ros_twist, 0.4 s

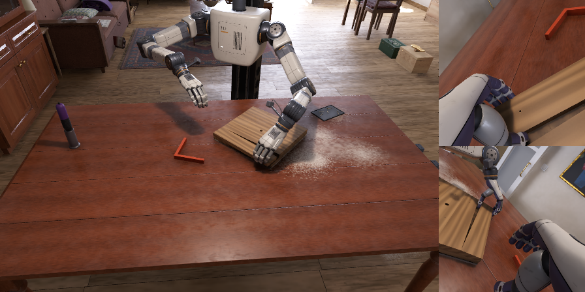R 593 59 160, 15 33 -93, 44 82 36, 66, tips 15 7 125, 21 87 126, 4 87 126, -13 87 121, -28 90 109. L 667 389 42, -4 -18 -98, -94 33 -3, 55, tips 15 -12 124, 21 -82 125, 4 -82 126, -12 -82 122, -27 -79 109. Base. Camera 1621 661 856, -70 -35 -62, -44 90 0

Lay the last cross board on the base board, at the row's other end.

right_twist: {linear: {x: 0.000, y: 0.000, z: 0.000}, angular: {x: 0.00, y: 0.00, z: 0.00}}
right_gripper: {position: 0.066}
right_thumb: {thumb_x: 0.000, thumb_y: 0.000, thumb_z: 0.000}
right_index: {index_x: 0.000, index_y: 0.000, index_z: 0.000}
right_middle: {middle_x: 0.000, middle_y: 0.000, middle_z: 0.000}
right_ring: {ring_x: 0.000, ring_y: 0.000, ring_z: 0.000}
right_little: {little_x: 0.000, little_y: 0.000, little_z: 0.000}
left_twist: {linear: {x: 0.003, y: 0.002, z: 0.008}, angular: {x: 0.00, y: 0.00, z: 0.00}}
left_gripper: {position: 0.041}
left_thumb: {thumb_x: 0.000, thumb_y: 0.000, thumb_z: 0.000}
left_index: {index_x: 0.000, index_y: 0.000, index_z: 0.000}
left_middle: {middle_x: 0.000, middle_y: 0.000, middle_z: 0.000}
left_ring: {ring_x: 0.000, ring_y: 0.000, ring_z: 0.000}
left_little: {little_x: -0.002, little_y: 0.001, little_z: -0.002}
cmd_vel: {linear: {x: 0.000, y: 0.000}, angular: {z: 0.000}}
